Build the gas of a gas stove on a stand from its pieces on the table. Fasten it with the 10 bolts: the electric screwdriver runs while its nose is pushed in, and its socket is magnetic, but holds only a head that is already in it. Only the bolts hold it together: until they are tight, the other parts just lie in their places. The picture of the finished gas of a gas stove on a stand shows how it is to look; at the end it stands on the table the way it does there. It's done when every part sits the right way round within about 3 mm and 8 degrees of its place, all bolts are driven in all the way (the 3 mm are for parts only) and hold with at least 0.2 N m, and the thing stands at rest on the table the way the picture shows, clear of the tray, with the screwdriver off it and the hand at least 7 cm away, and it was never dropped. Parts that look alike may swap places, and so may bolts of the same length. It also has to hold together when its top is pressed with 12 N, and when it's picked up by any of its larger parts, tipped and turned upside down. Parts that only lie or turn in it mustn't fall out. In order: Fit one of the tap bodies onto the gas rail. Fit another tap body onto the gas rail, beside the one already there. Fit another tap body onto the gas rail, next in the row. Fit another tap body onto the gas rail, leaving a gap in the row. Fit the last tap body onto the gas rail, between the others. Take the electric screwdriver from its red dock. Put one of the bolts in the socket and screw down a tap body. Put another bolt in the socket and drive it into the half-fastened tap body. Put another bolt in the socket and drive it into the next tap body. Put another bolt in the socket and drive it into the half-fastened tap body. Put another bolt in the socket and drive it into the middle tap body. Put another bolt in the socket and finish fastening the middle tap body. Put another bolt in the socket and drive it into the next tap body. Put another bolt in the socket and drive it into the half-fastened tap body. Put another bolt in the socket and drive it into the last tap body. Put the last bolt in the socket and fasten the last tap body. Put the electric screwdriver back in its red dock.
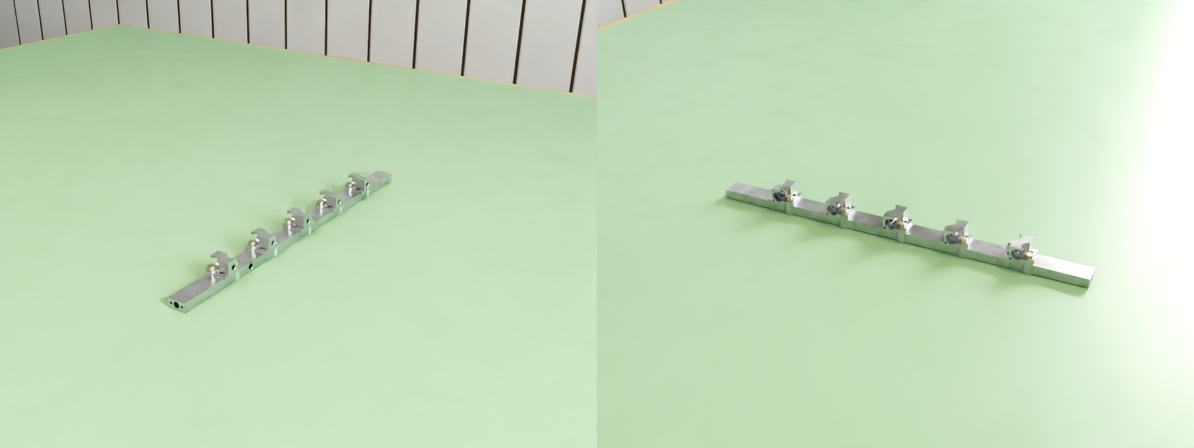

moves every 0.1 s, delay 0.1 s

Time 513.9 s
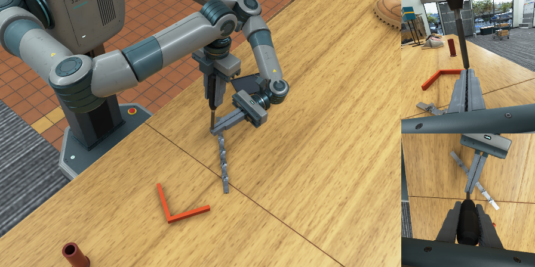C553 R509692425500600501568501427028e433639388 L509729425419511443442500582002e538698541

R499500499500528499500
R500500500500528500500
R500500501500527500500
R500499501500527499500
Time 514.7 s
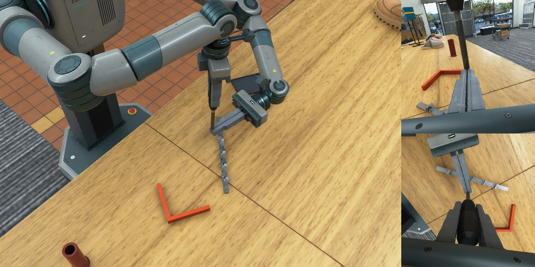C553 R509692425500600501517501401028e433638388 L509729425419511443442500582001e538698541

hold
hold
hold
hold
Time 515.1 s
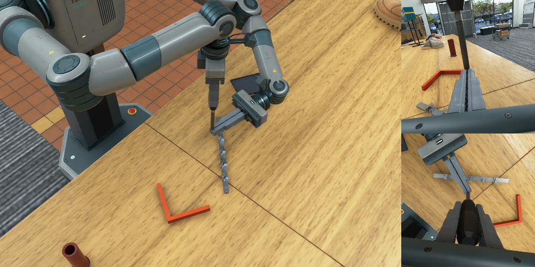C553 R509692425500600501498501400028e433638388 L509729425419511443442500582002e538698541

hold
Re503510501
Le500497497
hold
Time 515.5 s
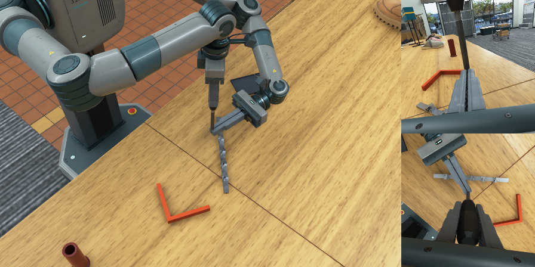C553 R509692425500600501498501400028e433638388 L509729425419511443442500582002e538698541

hold
R499499500
L498499501500500500514
L499499501500500500509
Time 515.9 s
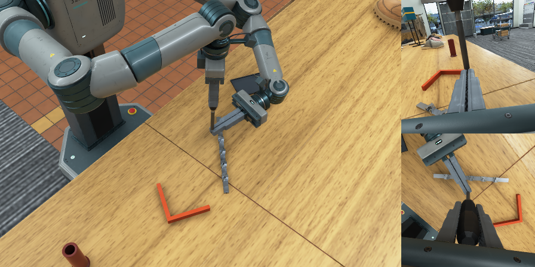C553 R509692425500600501498501400028e433640388 L509729425419511442442500582004e538697541

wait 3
L498499500
hold
L500499501
L502500502
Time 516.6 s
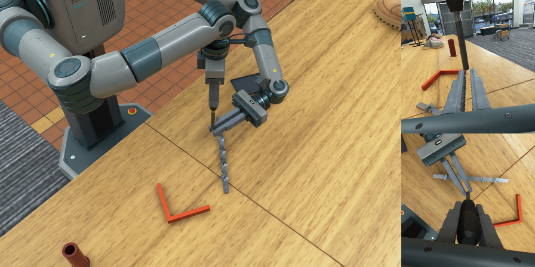C553 R509692425501600501498501400028e433640388 L509729425419511442442500582011e538697541

L506502502501500498500
L509504501502501496500
R499500502 L512508495505502492500
R500503503 L514512486508503487497
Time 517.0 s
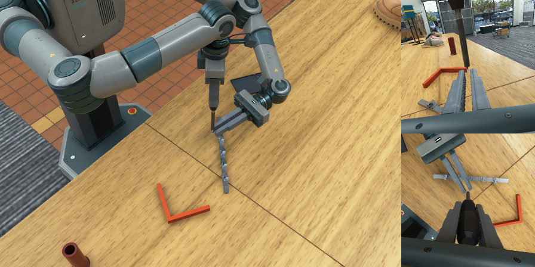C553 R509692425501600501498501400028e433640388 L511730425419513443442500582011e538696541

R504511507 L514517476511504482505
R509520511 L512521469514505478490
R513529516499500500500 L511523466514505478500
R515535519 L509525468513504479500
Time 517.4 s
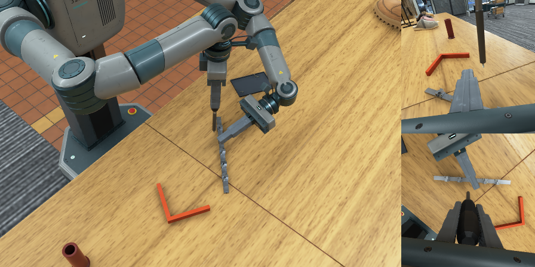C553 R511696427500600501498501400028e434641389 L515735418420533449446500584000e538690531

R514538520 L507524475510503483500
R512539518 L505522483507502488500
R508534514 L502518491
R505527509 L500514496502500496500
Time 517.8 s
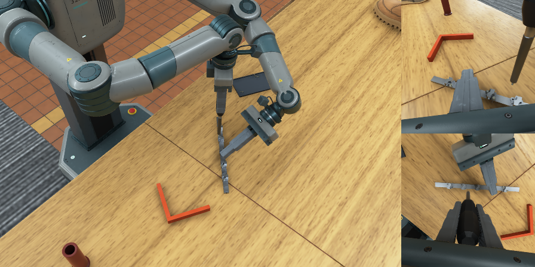C553 R515708432500600500498500400028e440647393 L518743411425550456449500586000e534684516

R502518505 L499509498
R500512503
hold
R498502501
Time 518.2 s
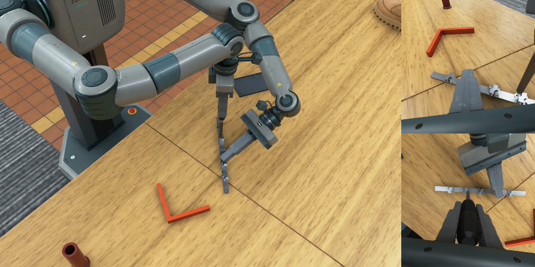C553 R517715434500600500498500400028e441652394 L518746410427553457449500586000e533685513

hold
hold
hold
hold
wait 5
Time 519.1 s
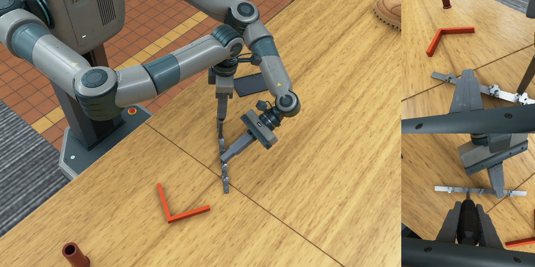C553 R516716434500600500498500400028e441652394 L518746410427553457449500586000e532685513

hold
hold
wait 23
R498499499
R499501499
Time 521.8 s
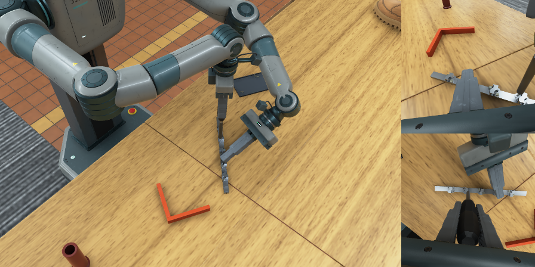C553 R516716434500600500498500400028e441652394 L518746410427553457449500586000e532685513

R499502499
R499503499
R499502500
R499501500
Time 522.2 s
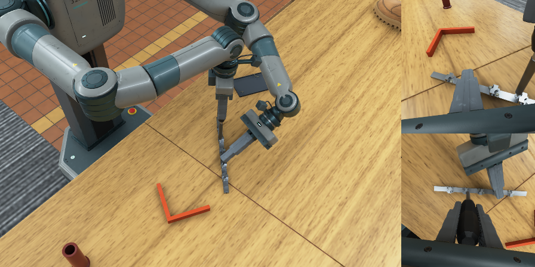C553 R516717434500600500498500400028e441653394 L518746410427553457449500586000e532685513

hold
hold
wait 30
R498499501
R497498502
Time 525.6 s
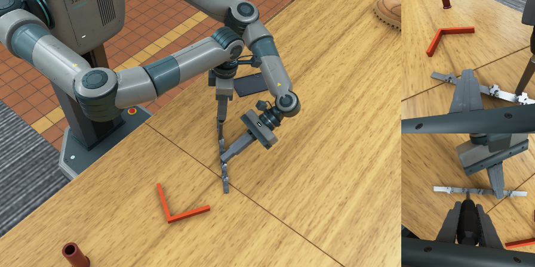C553 R516717433500600500498500400028e441653394 L518746410427553457449500586000e532685513

R496498503
R496498501
R497498499
R500498499
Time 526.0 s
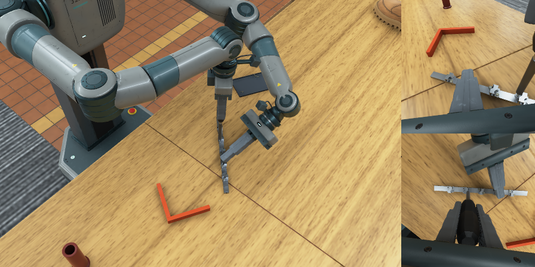C553 R516717434501600500498500400028e441653393 L518746410427553457449500586000e532685513

hold
R500499503
hold
R498499502
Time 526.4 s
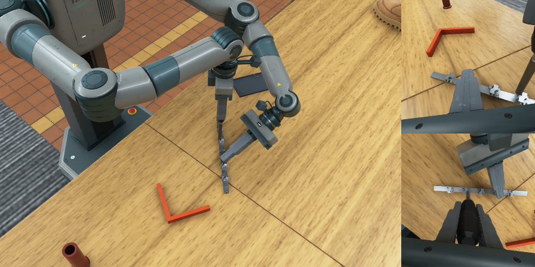C553 R516717434500600500498500400028e441653394 L518746410427553457449500586000e532685513

R498499500
hold
hold
hold
